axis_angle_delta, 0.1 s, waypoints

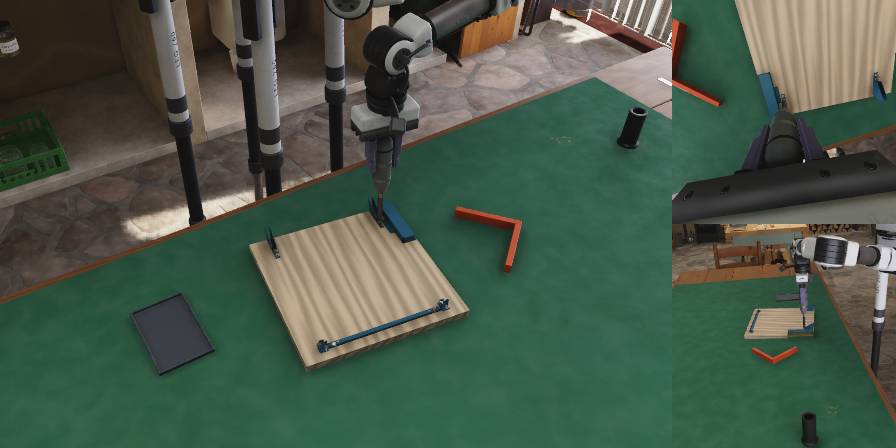R 448 -290 163, 0 0 -100, -64 -77 0, 35. Base. Camera 825 -1199 896, -34 66 -67, 89 46 0

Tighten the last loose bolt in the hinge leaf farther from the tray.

position: 0.0 0.0 -0.3; rotation: -0.46 -0.88 0.07 0.1; gripper: 0.0
base: 0.0 0.1 0.0
